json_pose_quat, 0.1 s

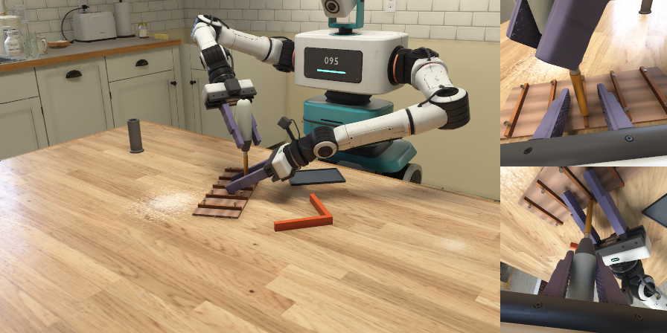R 583 35 906, 27 66 -70, -93 38 -1, 35. L 592 -12 784, 41 -78 -47, -89 -46 0, 48. Base. Camera 1455 799 1275, -71 -62 -35, -65 76 -3
{"right": {"position": [0.583, 0.035, 0.906], "rotation": [0.324, -0.515, 0.764, 0.215], "gripper": 0.035}, "left": {"position": [0.592, -0.012, 0.784], "rotation": [0.265, 0.732, -0.446, 0.441], "gripper": 0.048}, "base": [0.000, 0.000, 0.000]}

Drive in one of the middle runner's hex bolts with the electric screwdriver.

{"right": {"position": [0.583, 0.034, 0.904], "rotation": [0.319, -0.514, 0.766, 0.215], "gripper": 0.000}, "left": {"position": [0.590, -0.010, 0.770], "rotation": [0.259, 0.738, -0.452, 0.428]}}
